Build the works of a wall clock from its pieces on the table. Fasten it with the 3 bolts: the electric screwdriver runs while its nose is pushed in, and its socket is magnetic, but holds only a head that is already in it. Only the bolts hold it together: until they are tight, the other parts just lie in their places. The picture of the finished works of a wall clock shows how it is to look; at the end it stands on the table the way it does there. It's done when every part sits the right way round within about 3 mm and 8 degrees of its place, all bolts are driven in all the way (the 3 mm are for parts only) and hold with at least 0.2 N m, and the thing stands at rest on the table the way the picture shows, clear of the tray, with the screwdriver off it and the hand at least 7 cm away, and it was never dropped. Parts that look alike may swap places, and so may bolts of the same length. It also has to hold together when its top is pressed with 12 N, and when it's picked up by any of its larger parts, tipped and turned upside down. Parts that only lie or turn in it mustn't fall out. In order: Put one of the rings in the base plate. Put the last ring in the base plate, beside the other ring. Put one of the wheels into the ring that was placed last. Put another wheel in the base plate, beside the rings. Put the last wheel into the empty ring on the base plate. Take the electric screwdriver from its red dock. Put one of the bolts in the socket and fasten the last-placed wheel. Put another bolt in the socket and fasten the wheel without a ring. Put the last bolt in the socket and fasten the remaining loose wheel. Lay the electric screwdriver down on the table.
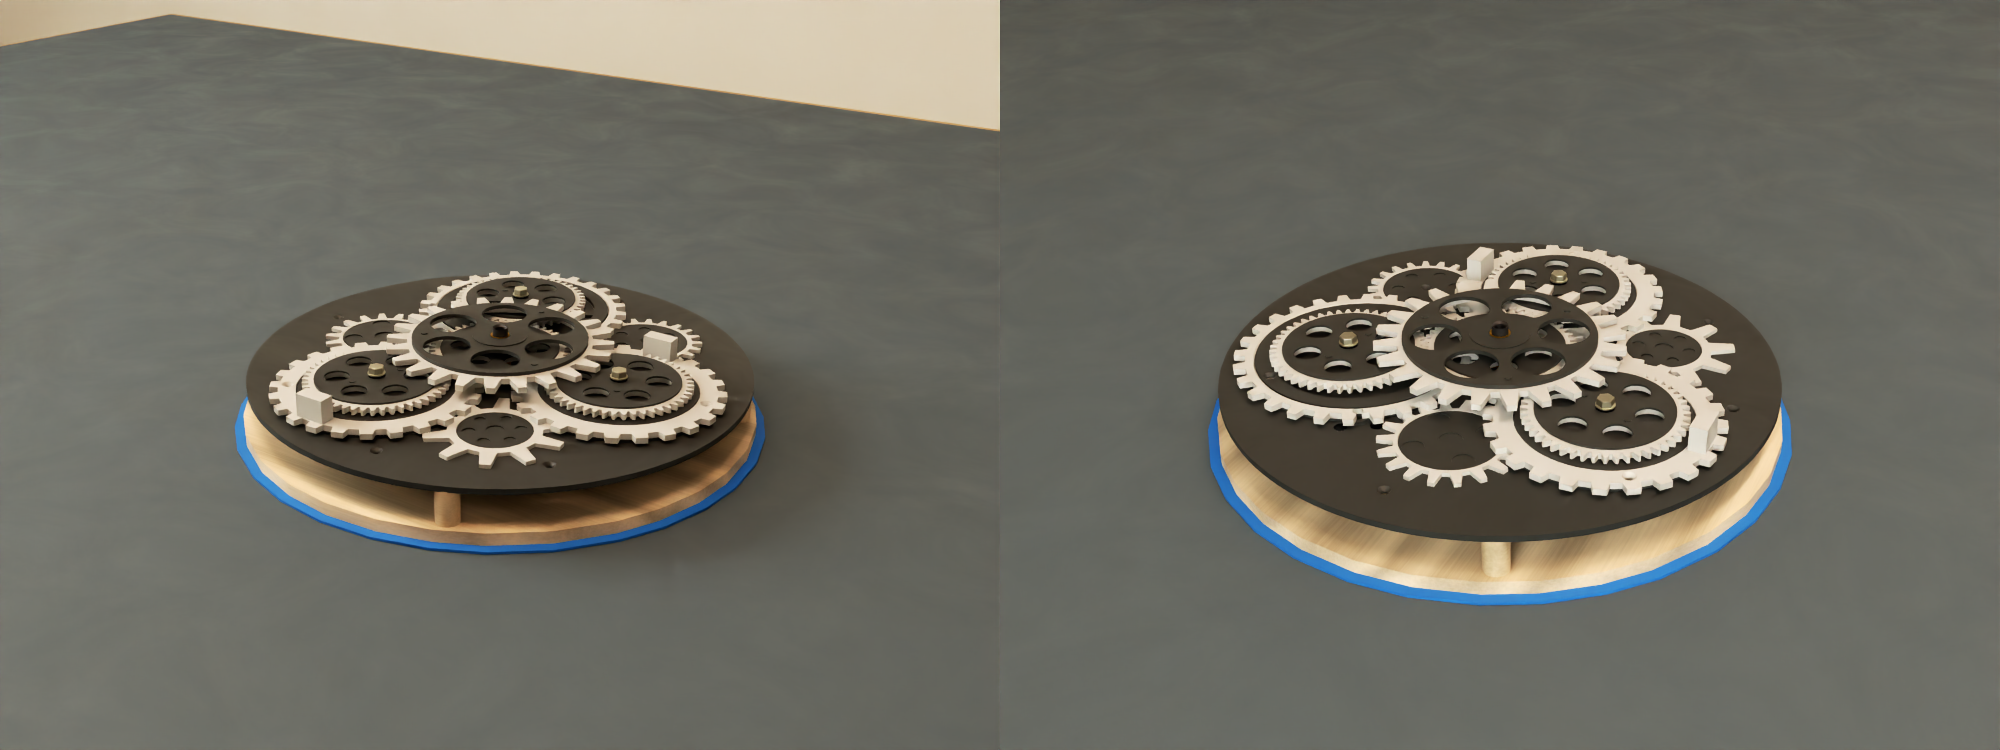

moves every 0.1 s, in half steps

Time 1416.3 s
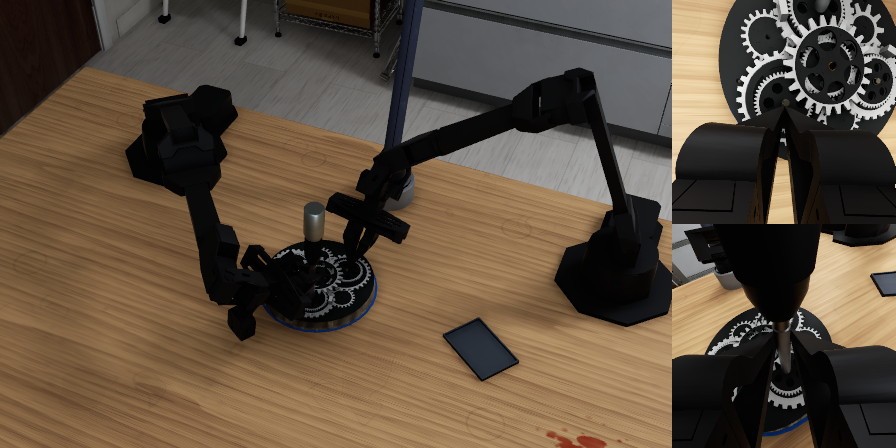C543 R494784524570545555562499422017 L511802542474594478410485540000

R502494499494500502500
hold
R504490499
R503470498493502498500
R503450495490508497500
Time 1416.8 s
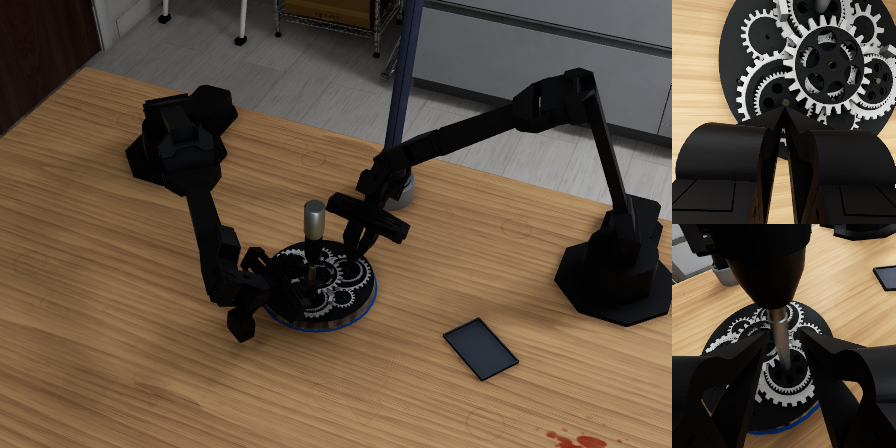C543 R494787524570546555562501421030 L511802542474594478410485540000

R504444492490520497500
R504432486488536497500
R502430483486554496500
R499440483488568497500
R498448484490576500500
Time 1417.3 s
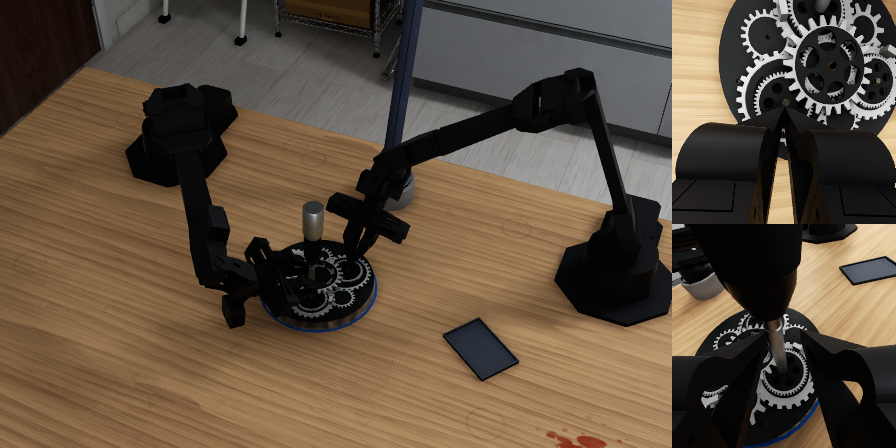C543 R495786523580546537541501409030 L511802542474594478410485540000

R496454488491578502500
R495456491493580503500
R493458491493580503500
R494458492493580503500
R494458492493580503500
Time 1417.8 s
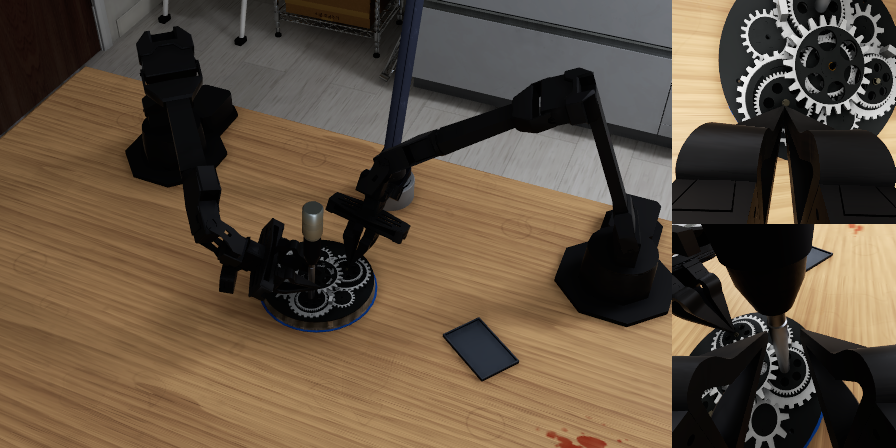C543 R494786521586551492489502401030 L511802542474594478410485540000

R492460493493580503500
R491462495493578503500
R490464497493570503500
R488466502495560504470
R491464502494542502500
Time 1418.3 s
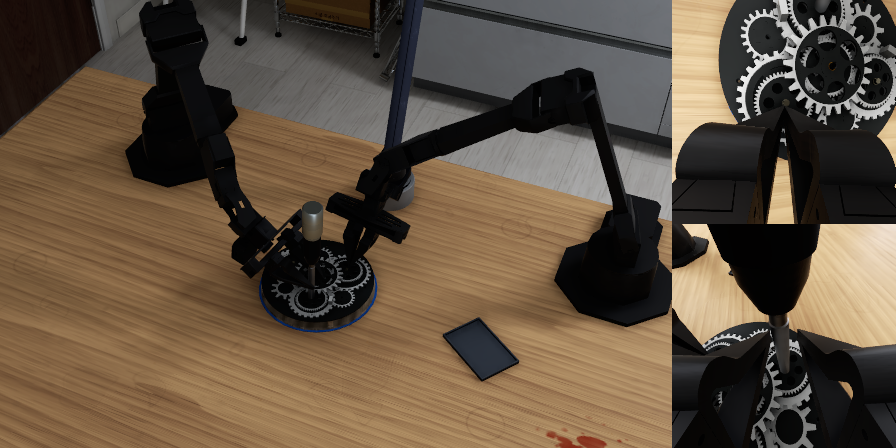C543 R492787520567556450440500420020 L511802542474594478410485540000

R494462502494526499500
hold
hold
hold
hold
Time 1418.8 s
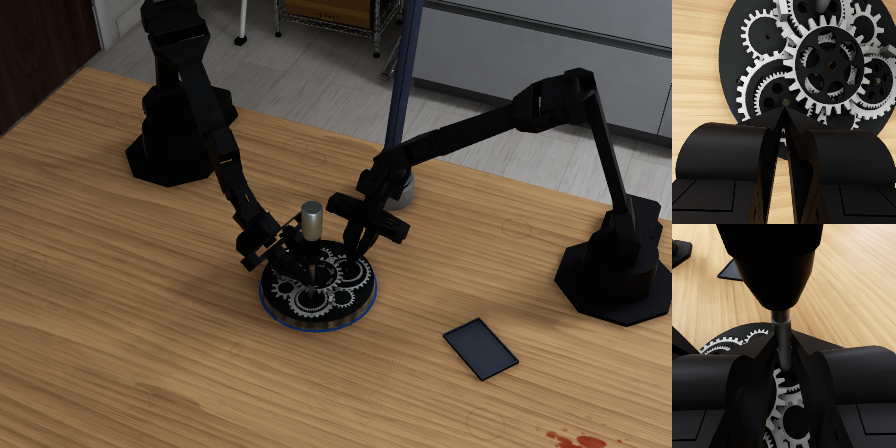C543 R491788521562557446434500425011 L511802542474594478410485540000

R503468495493498498500
R507478492495494497500
R508480491495482497500
R513478490493466495500
R514478492492452496500
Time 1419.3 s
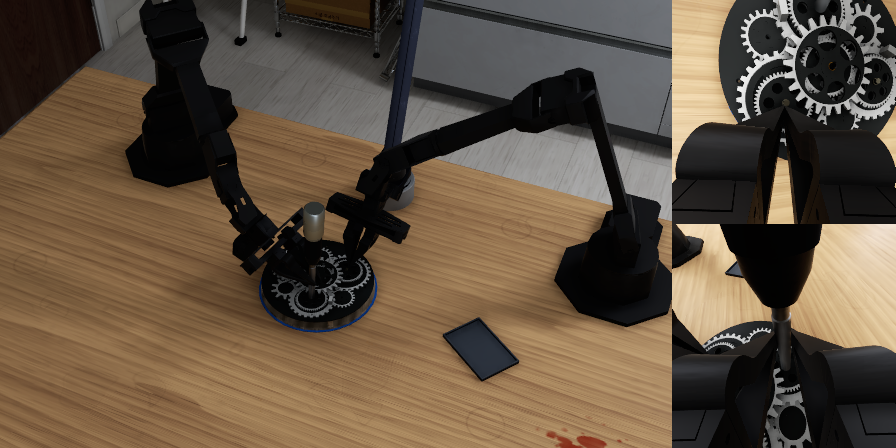C543 R491788521568556452443500418011 L511802542474594478410485540000

R515478493492440496500
R515478496490434497500
R514478499490430497500
R513476500489428499500
R510476500489428499500
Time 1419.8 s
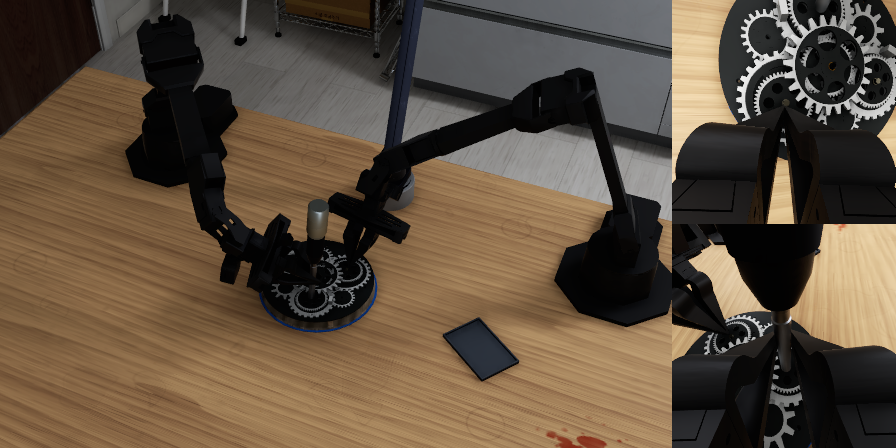C543 R493787521582555481479498402011 L511802542474594478410485540000

R510476503488428497500
R508476504489428496500
R509476505489428496500
R509476505489428496500
R509474508489430496500
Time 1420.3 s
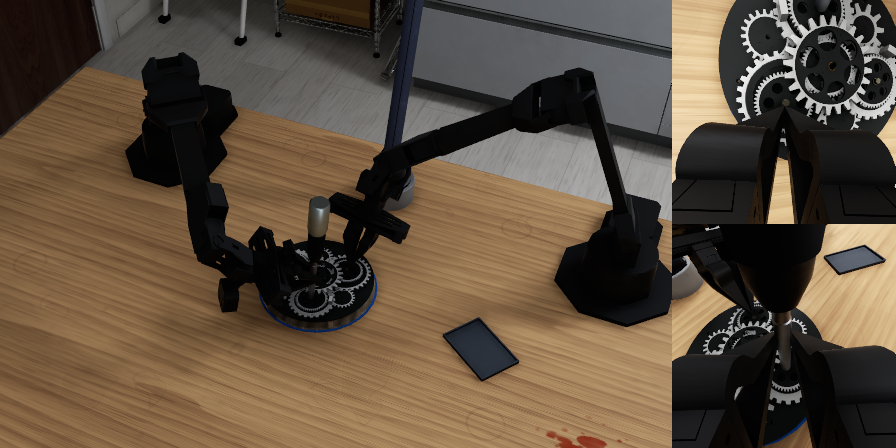C543 R494786524580554524531496405011 L511802542474594478410485540000

R507474509488432494500
R506476508491440495500
R506476508491452495500
R507476505493470495500
hold
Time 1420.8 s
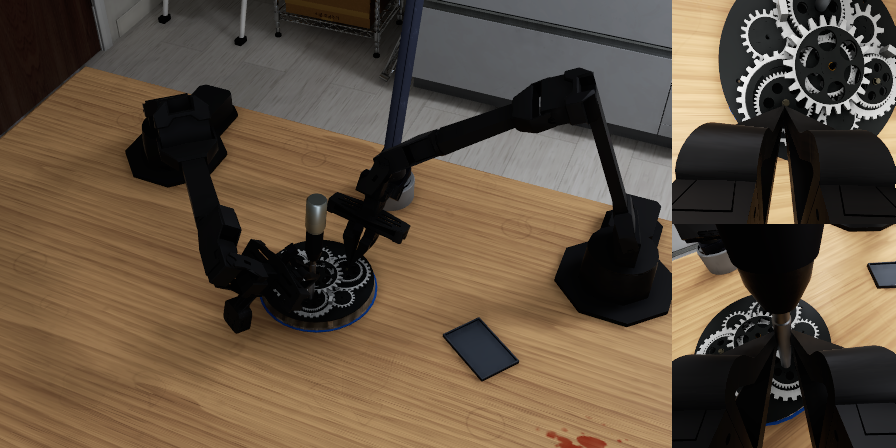C543 R493786525569555546559493420011 L511802542474594478410485540000

R510476503495492497500
hold
hold
hold
hold
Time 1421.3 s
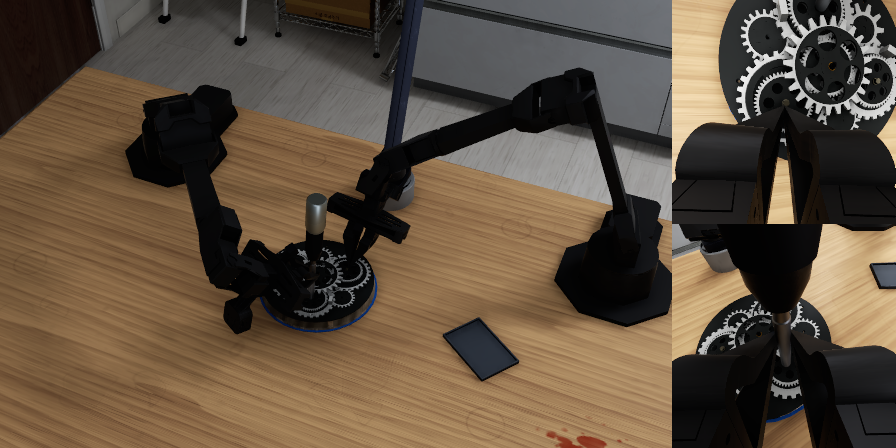C543 R493786525568555548561493421011 L511802542474594478410485540000

hold
hold
hold
hold
hold
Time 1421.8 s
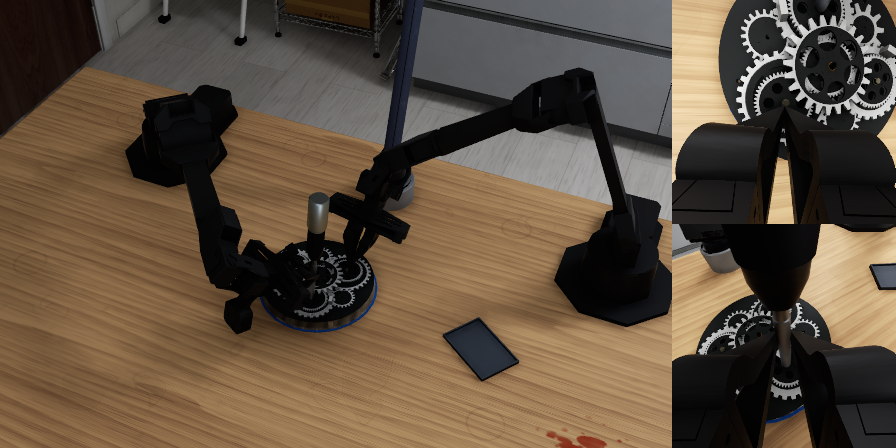C543 R493786525568555548561493421011 L511802542474594478410485540000

hold
hold
hold
hold
hold
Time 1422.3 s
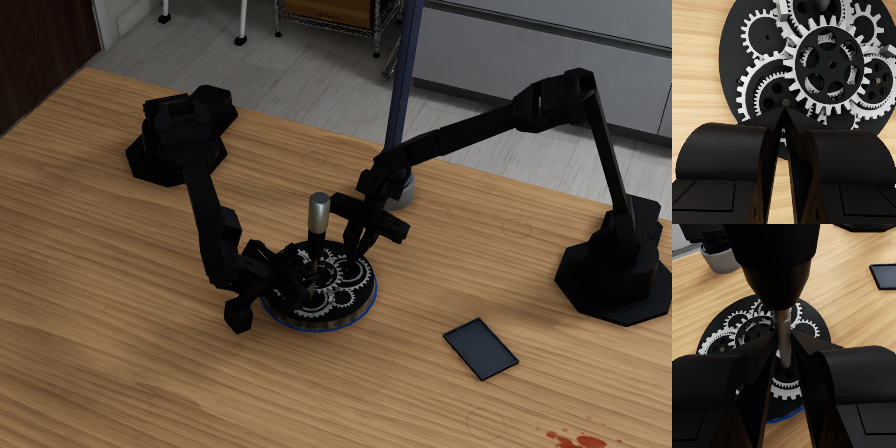C543 R493785525568555548561493421011 L511802542474594478410485540000

hold
hold
hold
hold
hold
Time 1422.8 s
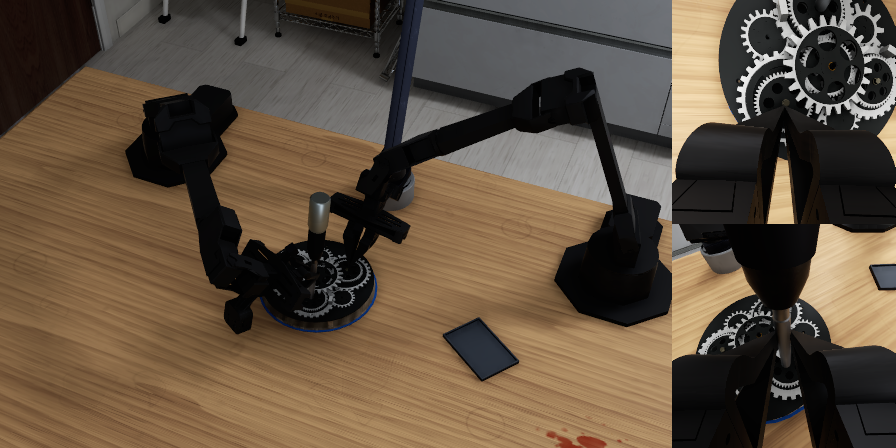C543 R493785525568555548561493421011 L511802542474594478410485540000

hold
hold
hold
hold
hold
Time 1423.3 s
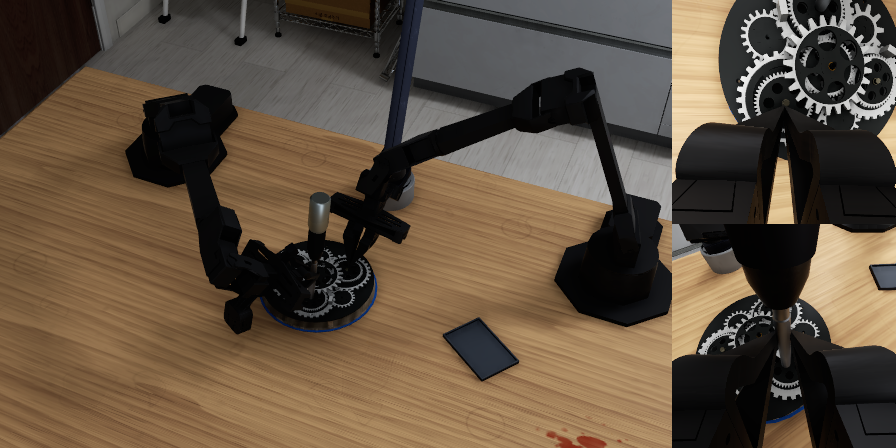C543 R493785525569555548561493421011 L511802542474594478410485541000

hold
hold
hold
hold
hold
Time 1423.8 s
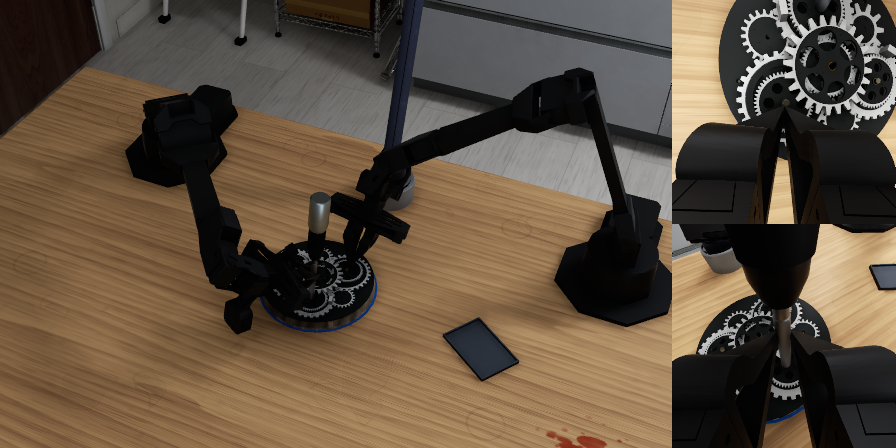C543 R493785525569555548561493421011 L511802542474594478410485541000

hold
hold
hold
hold
hold
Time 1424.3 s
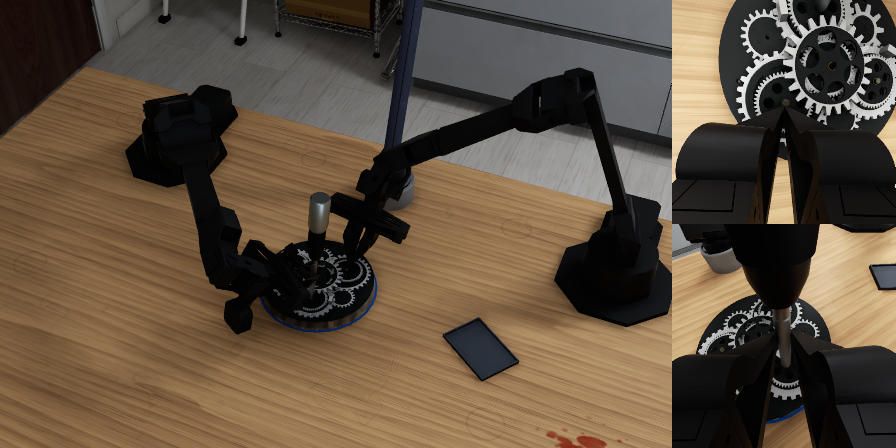C543 R493785525569555548561493421011 L511802542474594478410485541000

hold
hold
hold
hold
R511480504
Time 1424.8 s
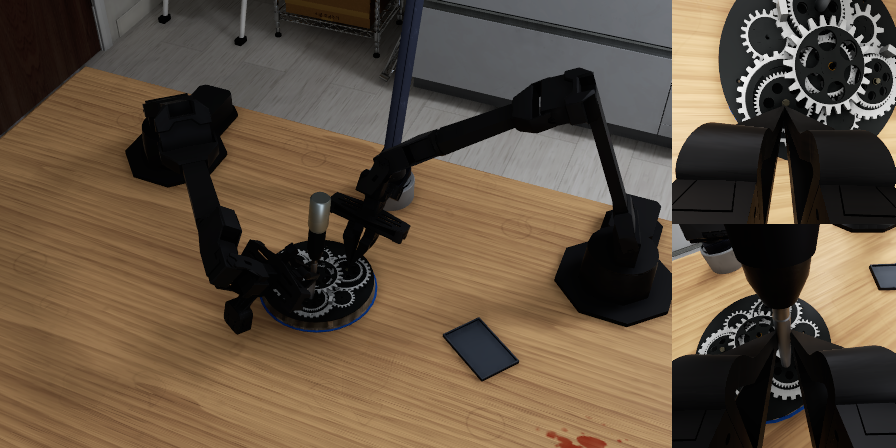C543 R493785525569555548561493421011 L511802542474594478410485541000

hold
hold
hold
R510482503495498497519
R506488501494498499500
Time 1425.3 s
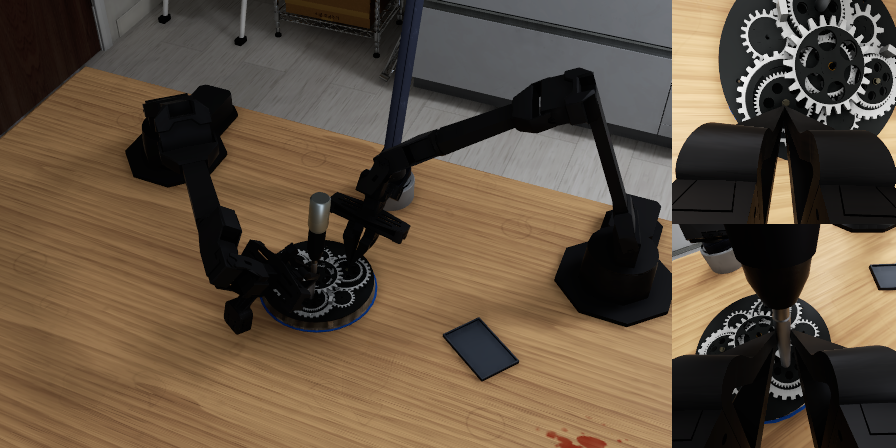C543 R494786525568555548561493421017 L511802542474594478410485541000

R502494499494500502500
hold
R499488496
R499466496493506498500
R499448496491514495500
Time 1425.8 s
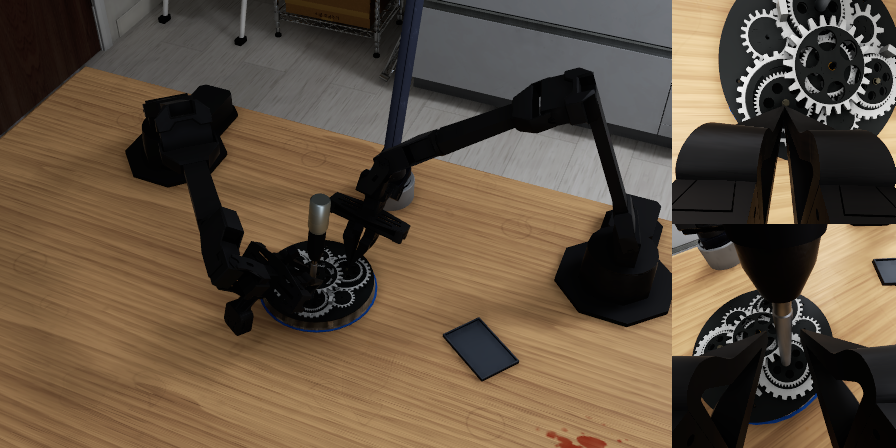C543 R493788525568556548560495420030 L511802542474594478410485541000

R501442492490530490500
R502430486487548487500
R502432486489564486500
R500440484492572486500
R500446487493576488500
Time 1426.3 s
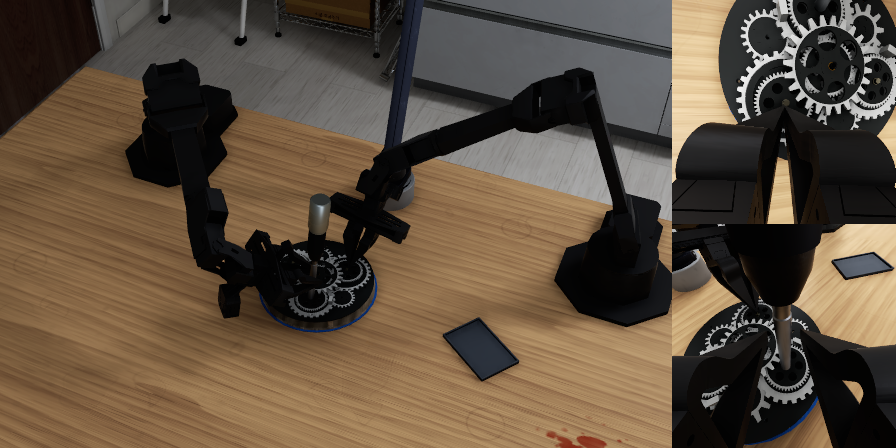C543 R494786523583552521529493405030 L511802542474594478410485541000

R498452488493578491500
R497456490491580495500
R495458491489580496500
R495460494489580496500
R493460495492580496500
